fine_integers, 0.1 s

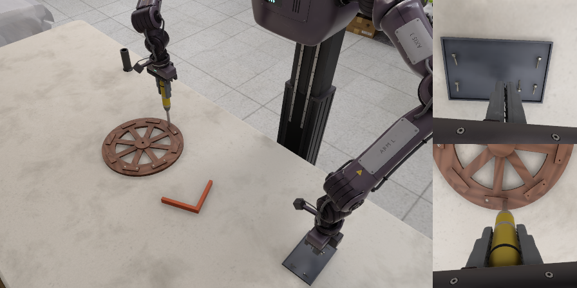R 335 -333 945, -1 0 -100, 3 -100 0, 29. L 386 396 801, 0 0 -100, -100 -1 0, 2. Base. Camera 950 569 1739, -50 -51 -70, -71 70 -1
33517,-33337,94495,-31407,-517,160,2939,38609,39617,80108,22277,-22103,17,165,0,0,0

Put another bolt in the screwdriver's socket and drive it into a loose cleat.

33617,-34501,94507,-30857,-511,170,13,38839,38663,80256,21586,-22694,287,31,5,12,3
